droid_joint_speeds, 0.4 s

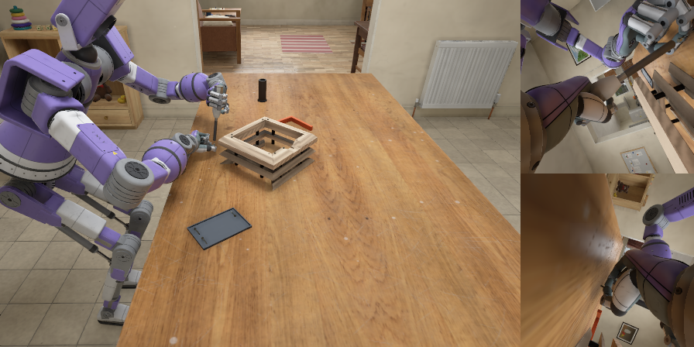R joints 91 37 -93 116 10 -17 -29, 464 98 13, 79 46 -39, -52 85 -4, 0, tips 18 38 107, 19 50 108, 7 45 63, -10 44 55. L joints 59 44 -23 105 132 -54 -151, 528 77 177, 71 -70 -6, 69 71 -15, 0, tips 35 -64 103, 20 -37 68, 6 -36 68, -9 -33 63. Torso joints 307. Base. Camera 606 -1022 638, 2 83 -56, 100 -2 1

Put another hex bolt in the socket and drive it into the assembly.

[0.00, 0.00, 0.00, 0.00, 0.00, 0.00, 0.00, 1.00, 0.000, 0.000, 0.000, 0.000, 0.000, 0.000, 0.000, 0.000, 0.000, 0.000, 0.000, 0.000, -0.14, -0.05, 0.07, 0.06, 0.00, 0.03, -0.16, 1.00, 0.000, 0.000, 0.000, 0.000, 0.000, 0.000, 0.000, 0.000, 0.000, 0.000, 0.000, 0.000, 0.000, 0.000, 0.000, 0.000]
